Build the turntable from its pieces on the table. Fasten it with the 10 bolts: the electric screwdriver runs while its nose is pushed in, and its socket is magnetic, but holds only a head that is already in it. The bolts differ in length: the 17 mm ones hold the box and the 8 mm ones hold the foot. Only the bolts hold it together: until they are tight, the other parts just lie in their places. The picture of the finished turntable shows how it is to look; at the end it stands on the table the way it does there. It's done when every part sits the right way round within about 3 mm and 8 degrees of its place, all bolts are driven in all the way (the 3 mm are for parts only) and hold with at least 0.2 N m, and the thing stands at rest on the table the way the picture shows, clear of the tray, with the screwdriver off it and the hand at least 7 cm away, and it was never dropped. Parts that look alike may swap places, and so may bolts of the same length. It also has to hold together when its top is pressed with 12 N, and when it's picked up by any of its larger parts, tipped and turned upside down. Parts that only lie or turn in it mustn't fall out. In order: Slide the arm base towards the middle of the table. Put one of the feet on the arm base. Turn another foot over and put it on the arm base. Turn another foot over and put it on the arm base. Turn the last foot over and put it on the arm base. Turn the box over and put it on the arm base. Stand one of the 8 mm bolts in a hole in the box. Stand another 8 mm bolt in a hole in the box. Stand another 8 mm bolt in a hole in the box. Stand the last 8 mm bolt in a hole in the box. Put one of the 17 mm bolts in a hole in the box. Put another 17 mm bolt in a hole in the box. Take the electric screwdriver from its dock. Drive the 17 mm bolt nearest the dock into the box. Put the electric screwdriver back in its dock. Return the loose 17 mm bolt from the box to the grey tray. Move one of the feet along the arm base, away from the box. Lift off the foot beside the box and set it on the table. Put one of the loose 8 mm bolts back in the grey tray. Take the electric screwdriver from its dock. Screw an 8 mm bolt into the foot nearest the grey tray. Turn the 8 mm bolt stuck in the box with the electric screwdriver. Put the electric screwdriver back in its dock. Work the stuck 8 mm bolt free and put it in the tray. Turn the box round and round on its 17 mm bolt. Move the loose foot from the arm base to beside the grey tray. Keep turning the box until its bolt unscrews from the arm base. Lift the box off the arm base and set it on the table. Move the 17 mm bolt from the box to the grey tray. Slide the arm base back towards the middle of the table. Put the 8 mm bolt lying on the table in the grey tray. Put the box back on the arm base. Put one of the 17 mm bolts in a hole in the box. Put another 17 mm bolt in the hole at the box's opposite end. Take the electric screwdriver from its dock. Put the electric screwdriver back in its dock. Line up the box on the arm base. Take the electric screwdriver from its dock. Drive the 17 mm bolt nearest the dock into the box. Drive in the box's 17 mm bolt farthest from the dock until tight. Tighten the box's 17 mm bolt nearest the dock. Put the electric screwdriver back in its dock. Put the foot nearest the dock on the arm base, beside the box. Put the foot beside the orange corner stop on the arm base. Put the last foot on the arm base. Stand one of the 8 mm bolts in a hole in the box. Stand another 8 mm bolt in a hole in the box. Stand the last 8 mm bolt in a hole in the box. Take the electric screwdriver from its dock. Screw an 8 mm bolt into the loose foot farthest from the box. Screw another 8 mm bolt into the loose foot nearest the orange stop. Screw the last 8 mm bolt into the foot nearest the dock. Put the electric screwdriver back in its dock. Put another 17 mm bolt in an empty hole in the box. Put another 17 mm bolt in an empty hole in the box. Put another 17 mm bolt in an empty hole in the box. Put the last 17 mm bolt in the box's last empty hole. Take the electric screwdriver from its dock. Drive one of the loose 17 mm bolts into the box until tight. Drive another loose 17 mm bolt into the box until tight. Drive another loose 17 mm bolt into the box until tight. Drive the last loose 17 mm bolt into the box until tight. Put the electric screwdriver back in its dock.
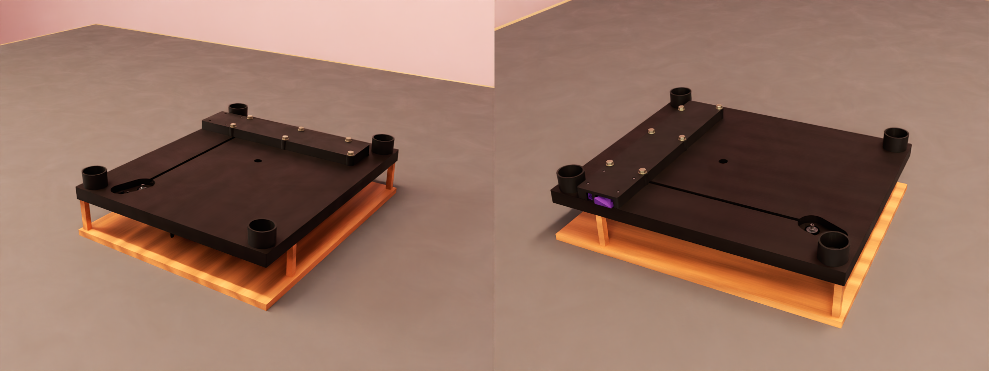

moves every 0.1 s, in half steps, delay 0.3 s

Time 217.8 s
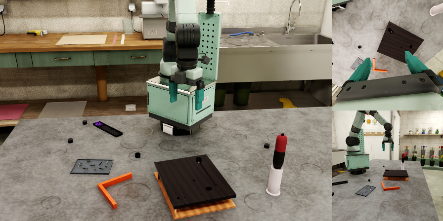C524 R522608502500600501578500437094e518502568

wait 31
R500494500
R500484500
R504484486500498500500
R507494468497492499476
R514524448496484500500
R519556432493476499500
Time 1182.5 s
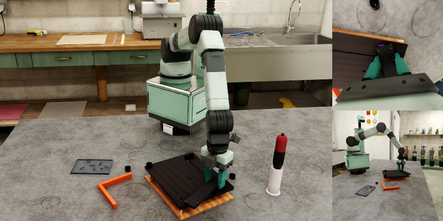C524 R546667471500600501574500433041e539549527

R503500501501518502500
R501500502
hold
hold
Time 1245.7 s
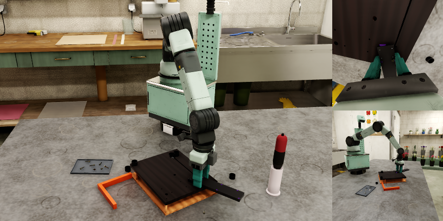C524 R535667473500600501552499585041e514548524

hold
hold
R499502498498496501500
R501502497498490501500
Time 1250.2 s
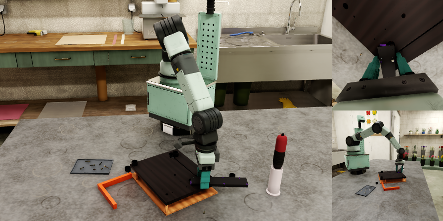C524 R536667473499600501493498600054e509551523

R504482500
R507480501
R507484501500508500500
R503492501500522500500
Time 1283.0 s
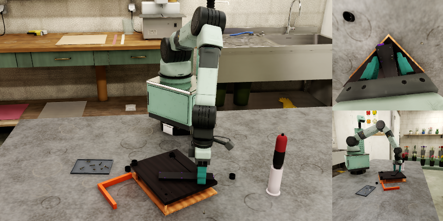C524 R536667479500600501493501400042e541544530

R499500498500500500490
hold
hold
hold
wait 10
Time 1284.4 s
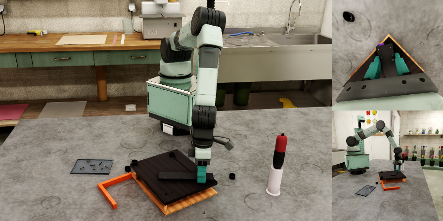C524 R535667479500600500493500400041e541544530

hold
R500502500500498500500
R498502501500492500500
R498502501500486500500
R497502499500476500500
R497502499502468499500
R496502497503460501500
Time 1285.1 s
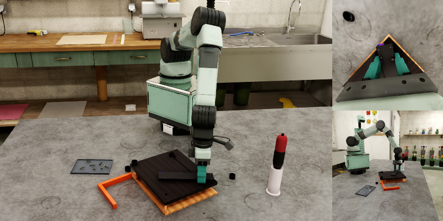C524 R535667479500600500496500400041e540544529

R496502497501456502500
R496500497501454502500
R496502497500454500500
R496502497500454500500
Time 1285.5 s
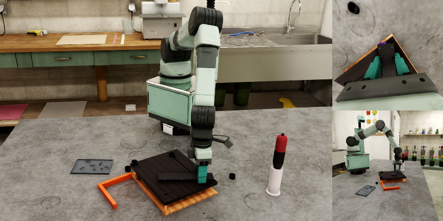C524 R535667479500600500517500401041e538544529

R496502497501454502500
R496502497501454502500
R498500497501454502500
R498500497501454502500
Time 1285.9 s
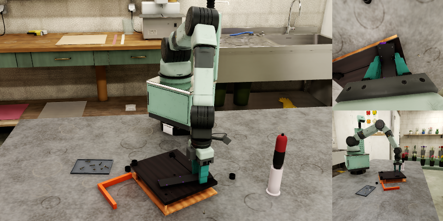C524 R534667478500600500543500410041e534543528

R497500495501454502500
R497500495501454502500
R497500495501454502500
R497500495501454502500
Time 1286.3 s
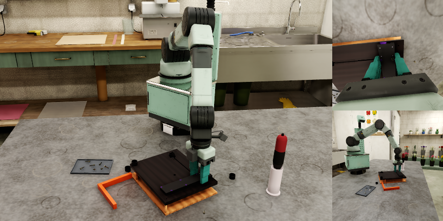C524 R534667478500600501565500424041e531543528

R497500495500454500500
R497500495500454500500
R499500494500456500500
R499500494500456500500
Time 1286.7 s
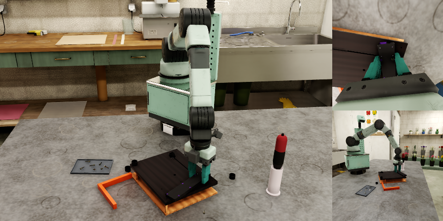C524 R533667477500600501583500445041e528544527

R499500494498452501500
R499500494498452501500
R499500494500454500500
R499500494501456502500
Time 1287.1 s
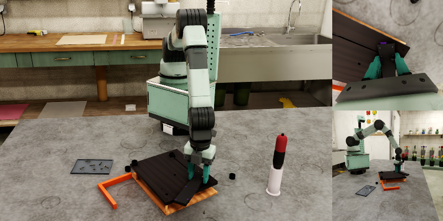C524 R533667476500600501595500468041e526544526

R499500494501454502500
R500500496498454501500
R500500496498456501500
R500500496498454501500
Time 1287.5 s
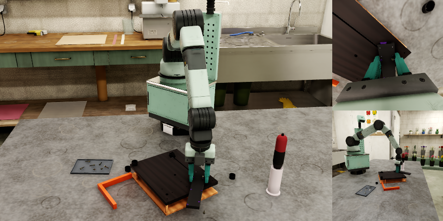C524 R533667475500600501600500499041e523545526

R499500494498454501500
R499500494498454501500
R497500495499456503500
R497500495499456503500
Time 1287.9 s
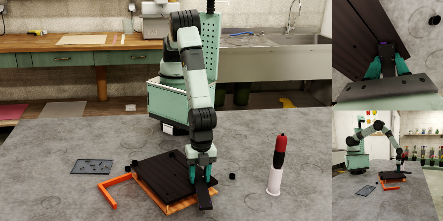C524 R534667475501600501597499523041e520546525

R497500495498456501500
R497500495498456501500
R498500497498456501500
R498500497499456503500
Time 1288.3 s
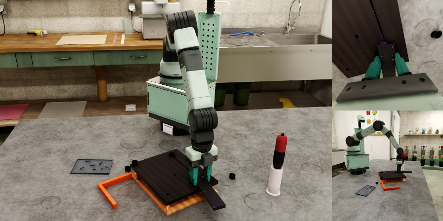C524 R535667474501600501586499551041e518547524

R498500497499456503500
R498500497499456503500
R498500497497456502500
R498500497497456502500
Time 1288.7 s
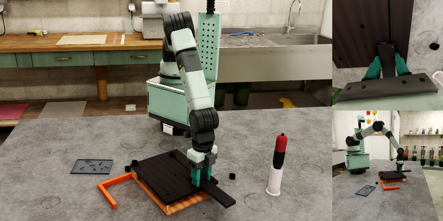C524 R535667473501600502572498570041e515548524

R499500498497456502500
R499500498497456502500
R499500498497456502500
R498500497497456502500
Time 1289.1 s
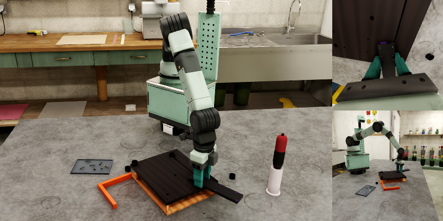C524 R536667473501600502550498586041e513549524

R498500497497456502500
R499500498497456502500
R499500498497458502500
R499500498497464499500
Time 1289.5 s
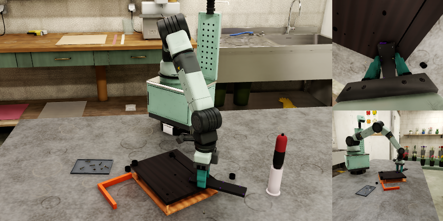C524 R537667473500600502526498597041e511550523

R497500499497472499500
R496500497496478500500
R496500497496484500500
hold
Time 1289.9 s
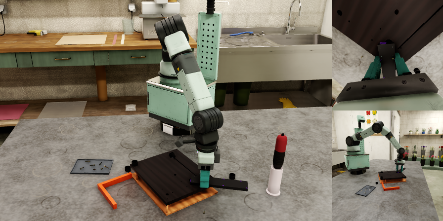C524 R538667473500600502504498600041e510551523

hold
hold
hold
hold
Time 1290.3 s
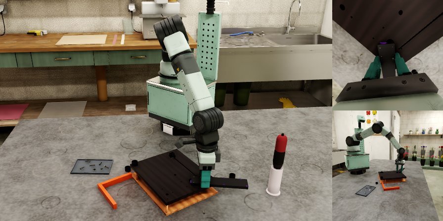C524 R538667473500600502500498600041e509551523

hold
hold
hold
hold
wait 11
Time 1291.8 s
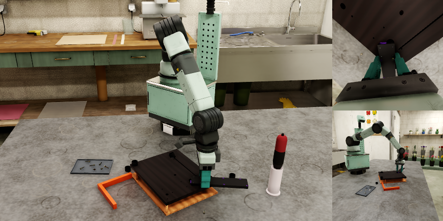C524 R538667473500600502498498600041e509551523

R496500500497498502515
R496500500497498502513
hold
R502500499497498499500
R502496499
R500488500
R500482500
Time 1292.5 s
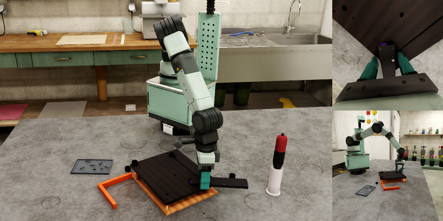C524 R537667473499600501498499600054e509551523

R500482500
R503486501500506500500
R502492499500522500500
R500498500500542500500
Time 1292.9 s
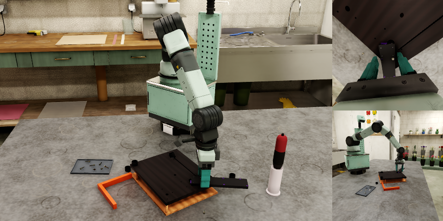C524 R537664473500600500497500600054e509548524

R498500501500566500500
R501500502500584500500
R501502502500600500500
R502502499500604500500
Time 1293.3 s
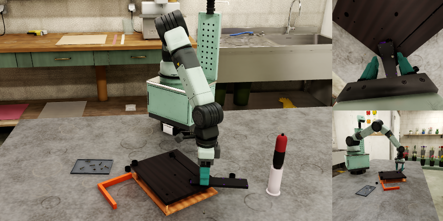C524 R537663473500600500518500598054e511547525

R500500500500606500500
R500498500500606500500
R500500500500608500500
R500500500500606500500
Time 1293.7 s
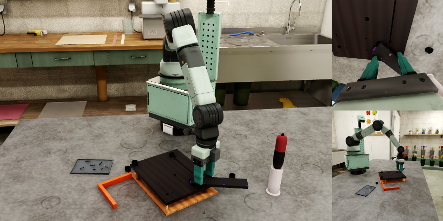C524 R537663473500600501578500563054e519545525

R498500501500606500500
R500500500500606500500
R500500500500606500500
R500500500500604500500
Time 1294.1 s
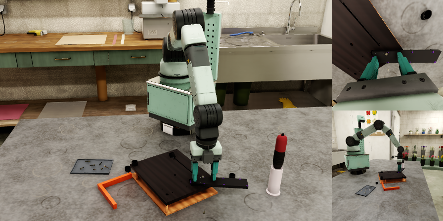C524 R537663473500600501600500490054e527544526

R500500500500608500500
R500500500500602500500
R500500500500596500500
R500500500500584500500
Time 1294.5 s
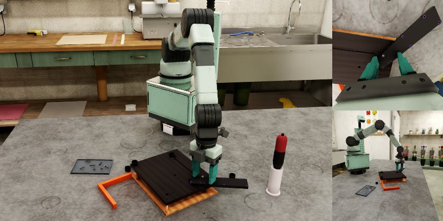C524 R537663473500600501565501424054e534544528

R500500500500564500500
R500500500500542500500
hold
R500500500500506500500
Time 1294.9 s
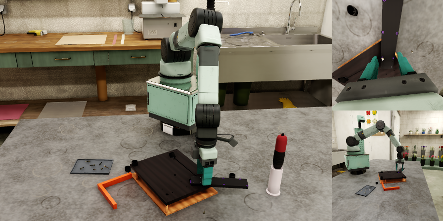C524 R537663473500600501506501400054e540545529

R500500500
hold
hold
hold
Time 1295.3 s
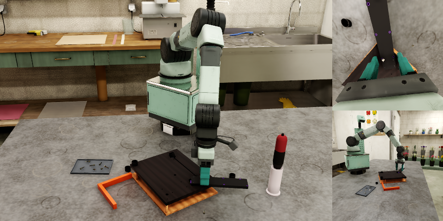C524 R537663473500600501492501400054e541545529

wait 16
R500502500500500500503
R498508501
R498514501500502500496
R498514501
R500512500
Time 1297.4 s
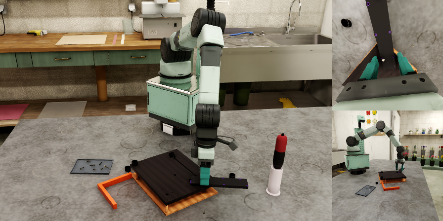C524 R537663473500600501493501400057e541546529

R500510500
R500508500
hold
hold
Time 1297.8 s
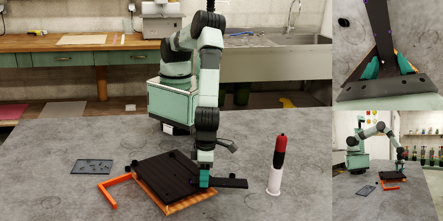C524 R537666473500600501492501400053e541548528

R500500500500500500460
R500500500500500500460
R500500500500500500460
R500500500500500500460
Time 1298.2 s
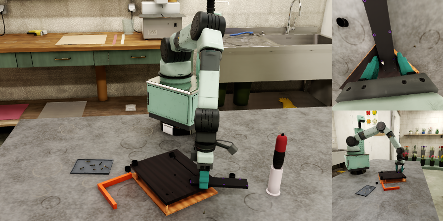C524 R537667473500600501492501400053e541548528

R500500500500500500490
R500500500500500500490
R500500500500500500490
hold
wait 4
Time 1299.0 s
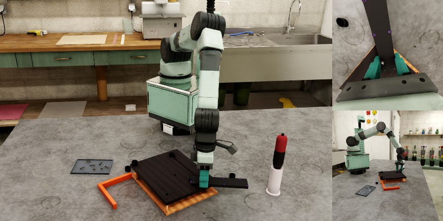C524 R537667473500600501492501400041e541548528

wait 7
R500500500500496500500
R502500499500490500500
R502500499500482500500
R503500501500474500500
R503500501498468501500
R503500501498460501500
R503500501499456498500
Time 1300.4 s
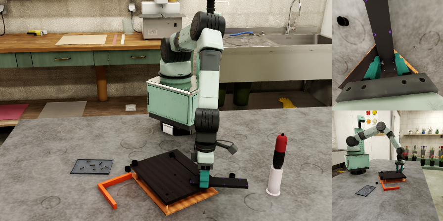C524 R537667473500600501498501400041e540548527

R503500501499456498500
R501500502497458499500
R501500502497458499500
R500500500497460499500
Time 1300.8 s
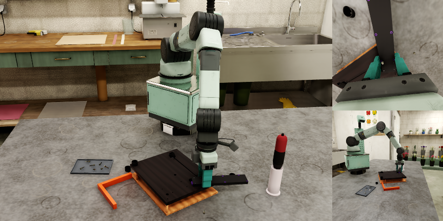C524 R538667473500600502525502403041e538547527

R500500500497458499500
R498500501497456499500
R498500501497456499500
R498500501497458499500
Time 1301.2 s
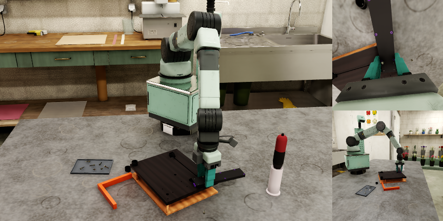C524 R539667474500600502547502412041e536547527

R498500501497454499500
R500500500497448499500
R498500501499456498500
R498500501499458498500
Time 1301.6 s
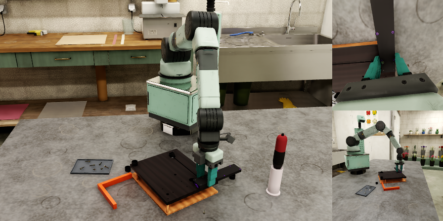C524 R539667475500600502567501426042e534546527

R497500502499456498500
R497500502499456498500
R497500502499458498500
R495500503499460498500
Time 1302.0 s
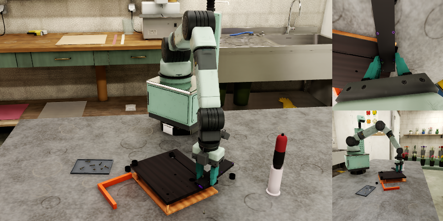C524 R540667475500600501586501449042e532545527

R495500503499460498500
R495500503499458498500
R493500504500458500500
R493500504502458499500
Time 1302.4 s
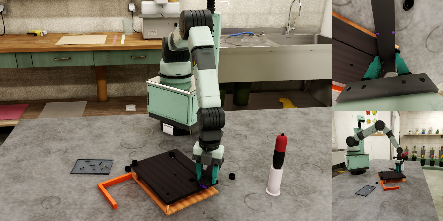C524 R540667476499600501597501477042e529545526

R493500504502458499500
R493502504500458500500
R492502502499458498500
R490500503501458497500
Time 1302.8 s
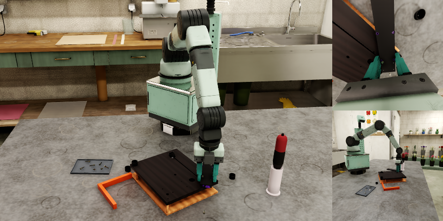C524 R540667477499600501600501501042e527544526

R490500503502458499500
R490500503502460499500
R490500503502458499500
R489500504502458499500
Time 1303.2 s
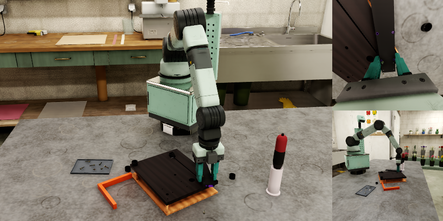C524 R540667477500600500596500528042e524544526

R489502504502458499500
R488502502501460502500
R488502502501460502500
R488500502503458501500
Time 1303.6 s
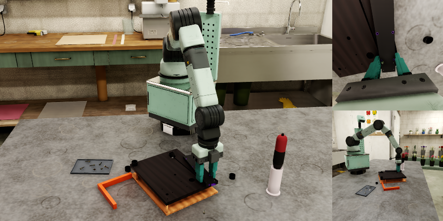C524 R539666478500600500585500553041e520544526

R488500502503458501500
R488502502501460502500
R489502504501460502500
R488500502503458501500
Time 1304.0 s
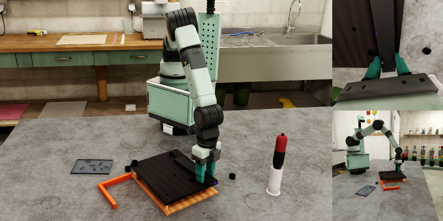C524 R539666478500600500568500573041e517544525

R488500502503458501500
R488500502501460502500
R489502501501460502500
R488500500501460502500
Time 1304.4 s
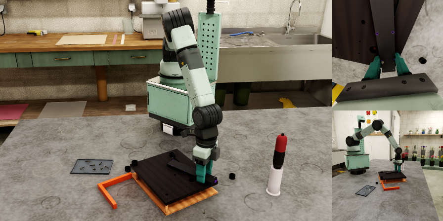C524 R538666479501600500542500591041e513545525

R488500500501458502500
R488500500503464501500
R491500500504470503500
R491500500502476503500
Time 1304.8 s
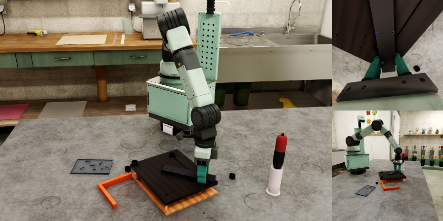C524 R537667479501600500517500599041e510546525

R493500499502482503500
hold
hold
R494500501503496501500
